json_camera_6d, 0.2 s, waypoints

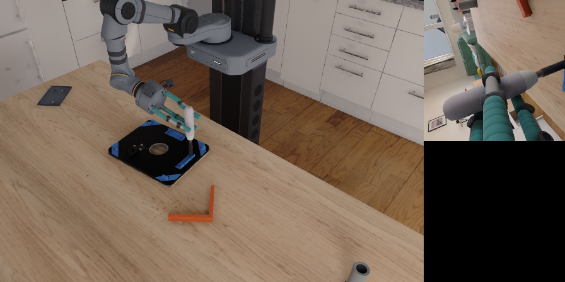R -64 -56 1210, 82 53 -23, -46 83 30, 45. Base. Camera 1651, 0 -77 -64
{"arm": {"position": [-0.064, -0.056, 1.210], "rotation": [-0.351, 0.143, -0.925, -0.461, 0.834, 0.304], "gripper": 0.045}, "base": [0.000, 0.000, 0.000]}

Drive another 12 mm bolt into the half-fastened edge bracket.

{"arm": {"position": [-0.077, -0.071, 1.204], "rotation": [-0.379, 0.199, -0.904, -0.470, 0.800, 0.373], "gripper": 0.030}, "base": [0.000, 0.000, 0.000]}
